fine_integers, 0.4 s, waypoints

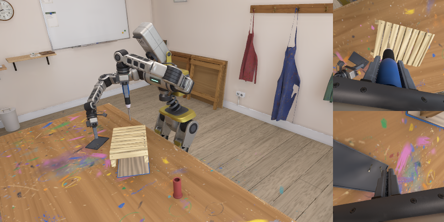R 524 -136 74, 17 49 -86, 19 84 51, 2. L 396 121 407, 0 0 -100, 53 85 0, 36. Base. Camera 992 1244 868, -55 -72 -42, -77 63 -6
52435,-13624,7401,3474,29016,7957,237,39594,12133,40697,-8590,-30204,-30,3621,0,0,0

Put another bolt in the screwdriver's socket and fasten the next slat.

50165,-11814,8926,-3812,24958,10640,488,43178,2518,39479,-8603,-30245,30,2621,-7,1,3
